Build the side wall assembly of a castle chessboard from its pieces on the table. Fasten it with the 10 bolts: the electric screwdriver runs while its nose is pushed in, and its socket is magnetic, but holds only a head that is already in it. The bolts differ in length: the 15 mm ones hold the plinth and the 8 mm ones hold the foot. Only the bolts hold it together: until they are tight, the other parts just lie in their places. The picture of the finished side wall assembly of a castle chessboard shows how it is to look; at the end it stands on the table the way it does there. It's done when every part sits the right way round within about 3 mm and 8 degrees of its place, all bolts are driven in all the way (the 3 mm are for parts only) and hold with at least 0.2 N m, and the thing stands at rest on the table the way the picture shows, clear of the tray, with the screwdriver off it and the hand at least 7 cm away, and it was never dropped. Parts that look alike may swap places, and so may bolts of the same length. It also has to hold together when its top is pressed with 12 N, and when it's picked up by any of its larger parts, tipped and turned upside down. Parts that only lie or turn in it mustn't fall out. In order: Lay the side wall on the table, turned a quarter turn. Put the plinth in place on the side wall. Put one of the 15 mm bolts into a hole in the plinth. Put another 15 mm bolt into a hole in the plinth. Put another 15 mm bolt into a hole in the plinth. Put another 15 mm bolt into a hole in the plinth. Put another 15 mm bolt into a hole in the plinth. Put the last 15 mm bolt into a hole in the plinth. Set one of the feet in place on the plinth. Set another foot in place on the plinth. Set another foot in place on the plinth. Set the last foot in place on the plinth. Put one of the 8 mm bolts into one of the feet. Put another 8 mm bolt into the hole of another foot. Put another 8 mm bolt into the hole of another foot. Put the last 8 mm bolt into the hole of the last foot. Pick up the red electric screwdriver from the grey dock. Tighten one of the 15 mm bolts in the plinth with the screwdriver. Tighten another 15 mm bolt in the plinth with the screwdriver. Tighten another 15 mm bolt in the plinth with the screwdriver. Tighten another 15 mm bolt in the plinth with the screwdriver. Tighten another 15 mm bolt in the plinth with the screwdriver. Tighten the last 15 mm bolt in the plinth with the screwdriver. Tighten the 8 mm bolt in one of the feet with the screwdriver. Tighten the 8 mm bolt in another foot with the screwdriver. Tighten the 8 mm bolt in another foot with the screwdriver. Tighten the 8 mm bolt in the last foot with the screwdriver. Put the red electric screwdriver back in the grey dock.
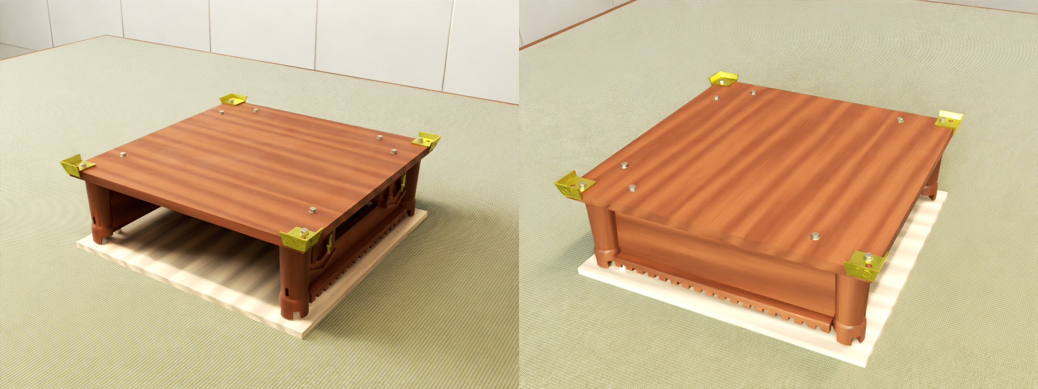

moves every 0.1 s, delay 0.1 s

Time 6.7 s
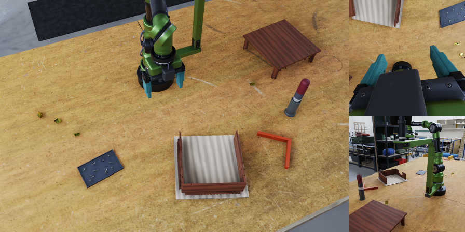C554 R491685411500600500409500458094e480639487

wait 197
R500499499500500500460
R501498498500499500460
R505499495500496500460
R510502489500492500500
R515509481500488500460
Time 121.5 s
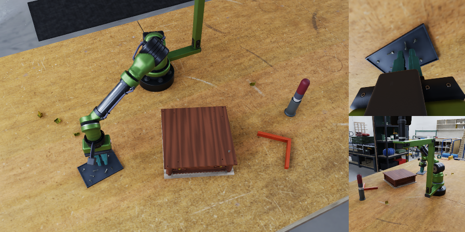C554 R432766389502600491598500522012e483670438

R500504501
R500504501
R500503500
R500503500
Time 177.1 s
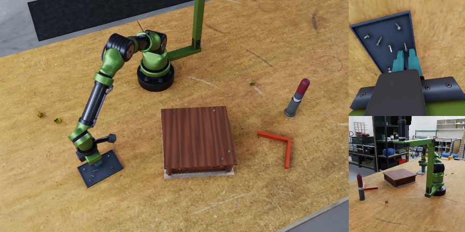C554 R427767390504599513447491584012e456670442

R500503501
hold
hold
R500501500500499500488
hold
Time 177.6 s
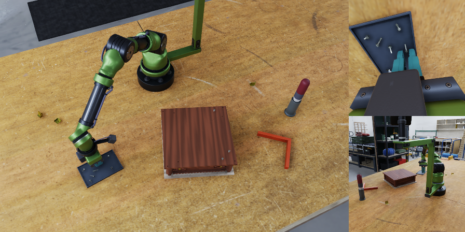C554 R427768390504599513447492584012e456670441

hold
hold
hold
hold
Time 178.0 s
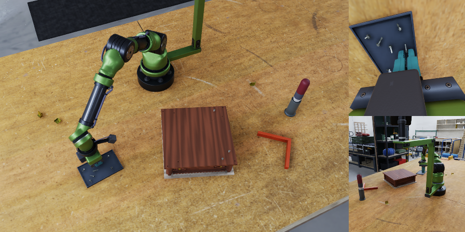C554 R428768390504599512446492584006e456670441

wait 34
R500500501
R500498501
R501493501501501500500
R503486502501501499500
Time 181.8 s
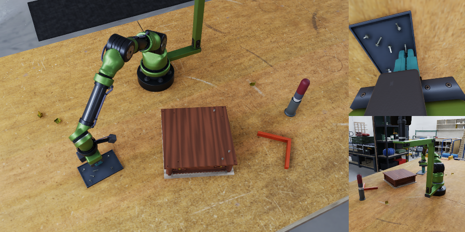C554 R427768391504599513446491584006e456670442

R511481506503502494500
R520478513506505488500
R531476519509507482500
R541474524510509477500
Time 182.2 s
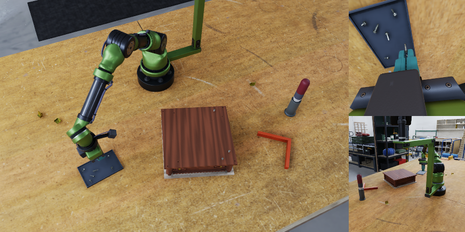C554 R432761394513598517449492586006e456667444

R547475526511510473500
R548477527511511471500
R550479527510511470500
R551479526509511470500
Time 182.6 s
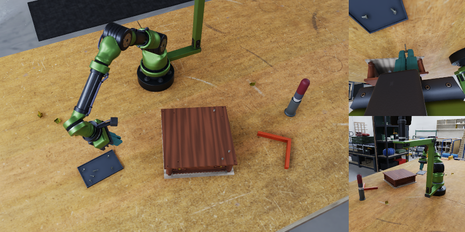C554 R451750405550582527460495591006e453663449

R551479526507511469500e497494509
R549479526506511468500e501495505
R546481525505511468500e501498502
R543483524503511469500e501501499
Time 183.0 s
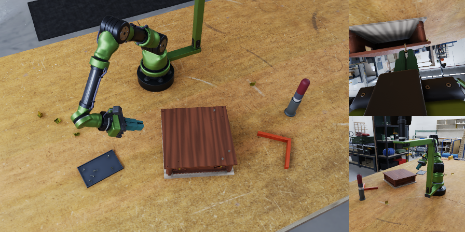C554 R472741417585548523474499597006e452660452

R537489521502510474500
R529496517501508479500
R520500512501505485500e496509492
R510502506500502492500
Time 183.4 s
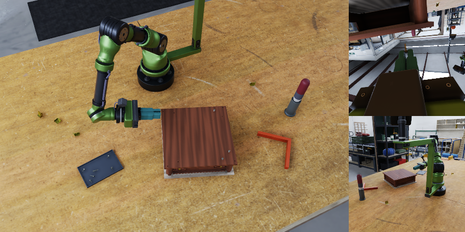C554 R488736426599511511489503599006e451662452

R504502502e503503494
R501501501
hold
hold
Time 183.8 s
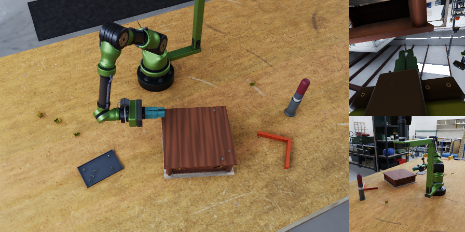C554 R491737427600504509491503600006e451664449

hold
R500500500500501500500
hold
hold
hold
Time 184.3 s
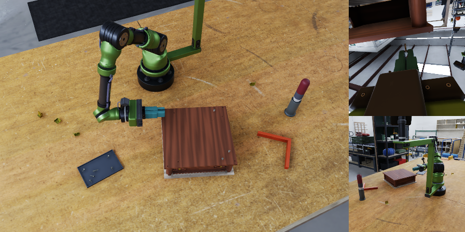C554 R491737427600504508492503600006e451664449

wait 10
R501501501
R503501502
R506501505
R509501507
R511502509
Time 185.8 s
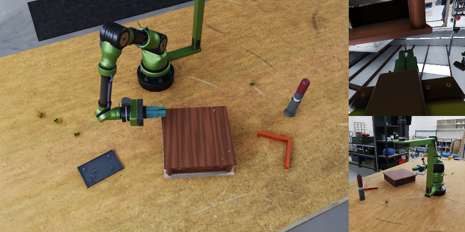C554 R492737429600504508492503600006e452663449

R511502509
R511502509
R511502509
R510503506
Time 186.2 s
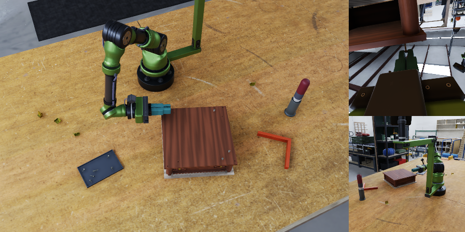C554 R497738432600504508492503600006e454662449

R507503505
R505503503
R503504501
R501504500
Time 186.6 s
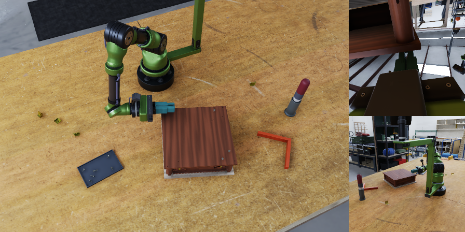C554 R500739435600504508492503600006e455662449

R500503500
R499503501
R499503501
R500503500
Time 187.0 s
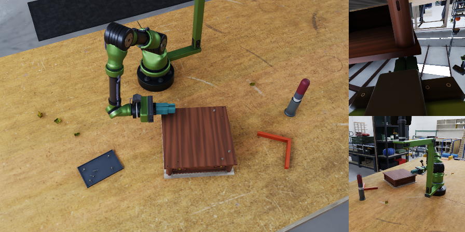C554 R500741435600504508492503600006e455664448

R500503499
hold
R500501500
hold
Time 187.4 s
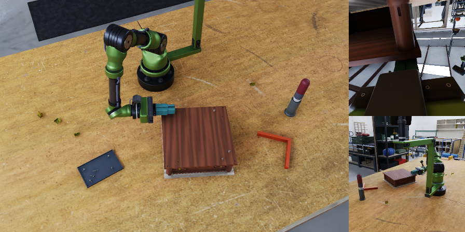C554 R500742435600504508492503600006e455665447

hold
hold
hold
hold
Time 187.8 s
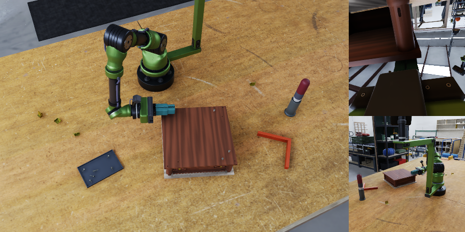C554 R500742435600504508492503600006e455665447

R500501500
R500502500
R500502500
R500503500
R500503500500500500514
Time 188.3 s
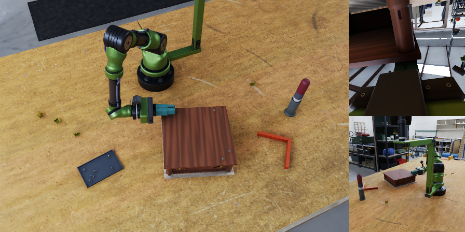C554 R500743435600504508492503600006e455665446

R500501500500500500504
hold
hold
hold
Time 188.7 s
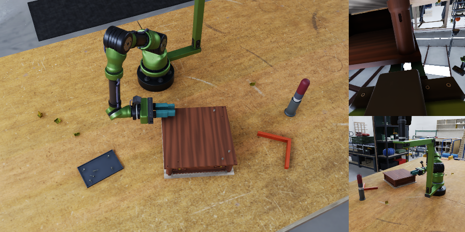C554 R500743435600504508492503600020e454666446

R500498500
R500495500500500500514
R499491500
R498488500
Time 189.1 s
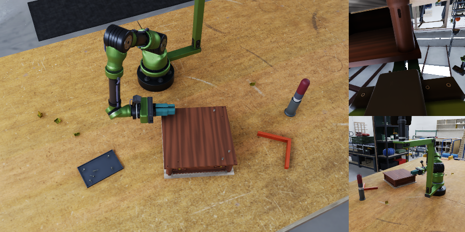C554 R500742435600504508492503600010e455665447

R496486500
R495487500
R497490500
R498494501
